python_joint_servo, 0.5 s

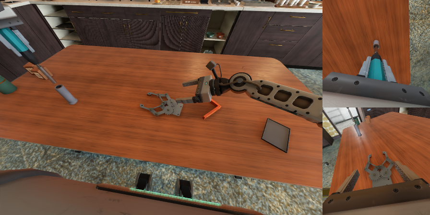R joints 66 48 -82 101 -66 32 -49, 477 -35 903, 20 85 -49, 97 -23 0, 103. L joints 109 61 -93 42 -94 107 -137, 459 583 1053, 0 0 -100, -89 46 0, 30. Torso joints 375. Base. Head 8 52. Camera 114 11 1241, 61 8 -79, 14 -99 0
right.servo_j([1.156, 0.830, -1.435, 1.756, -1.147, 0.553, -0.860])
right.gripper.move(0.103)
left.servo_j([1.910, 1.058, -1.625, 0.730, -1.641, 1.861, -2.387])
left.gripper.move(0.030)
torso.move(0.375)
base.move(0.000, 0.000, 0.000)
head.move(0.138, 0.908)

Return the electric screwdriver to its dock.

right.servo_j([1.156, 0.838, -1.432, 1.763, -1.145, 0.555, -0.861])
left.servo_j([1.897, 1.068, -1.625, 0.742, -1.640, 1.846, -2.385])
left.gripper.move(0.020)
head.move(0.138, 0.907)
